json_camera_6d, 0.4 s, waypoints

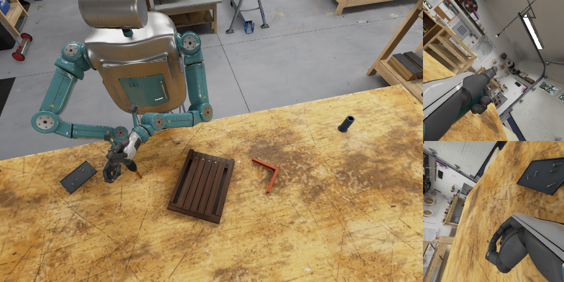R -417 175 937, 49 73 -49, -72 65 24, 0, tips 17 39 106, 19 52 108, 7 44 69. L -355 54 691, -92 31 -25, -40 -72 57, 0, tips 65 -95 80, 22 -32 68, 5 -28 64. Base. Camera 961, -3 -54 -84
{"right": {"position": [-0.417, 0.175, 0.937], "rotation": [-0.491, -0.232, -0.839, -0.722, 0.647, 0.244], "gripper": 0.000, "thumb": [0.017, 0.039, 0.106], "index": [0.019, 0.052, 0.108], "middle": [0.007, 0.044, 0.069]}, "left": {"position": [-0.355, 0.054, 0.691], "rotation": [-0.002, -0.623, -0.782, -0.401, -0.716, 0.571], "gripper": 0.000, "thumb": [0.065, -0.095, 0.080], "index": [0.022, -0.032, 0.068], "middle": [0.005, -0.028, 0.064]}, "base": [0.000, 0.000, 0.000]}

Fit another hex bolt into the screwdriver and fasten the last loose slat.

{"right": {"position": [-0.368, 0.174, 0.921], "rotation": [-0.381, -0.423, -0.822, -0.711, 0.702, -0.032], "gripper": 0.000, "thumb": [0.017, 0.041, 0.106], "index": [0.019, 0.050, 0.107], "middle": [0.007, 0.044, 0.069]}, "left": {"position": [-0.374, 0.057, 0.685], "rotation": [0.027, -0.611, -0.791, -0.353, -0.746, 0.564], "gripper": 0.000, "thumb": [0.065, -0.096, 0.080], "index": [0.022, -0.036, 0.062], "middle": [0.005, -0.034, 0.058]}, "base": [0.000, 0.000, 0.000]}
